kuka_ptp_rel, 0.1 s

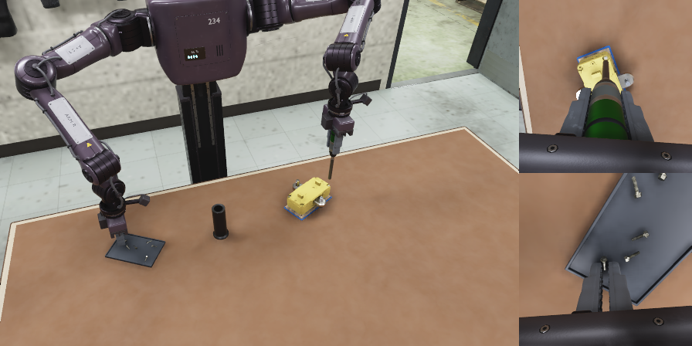R joints 85 56 -122 89 -56 -6 -152, 451 -364 776, 0 -7 -100, 100 9 0, 6. L joints 117 59 -124 106 -74 11 45, 461 304 972, 0 -3 -100, 100 0 0, 29. Torso joints 752. Base. Camera 1359 -214 1736, -72 23 -65, 31 95 -1

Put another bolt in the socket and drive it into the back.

R: PTP_REL {A1 -0.03, A2 0.11, A3 0.02, A4 -0.03, A5 0.16, A6 0.18, A7 -0.18}
R: GRIP(0.3)
L: GRIP(0.0)
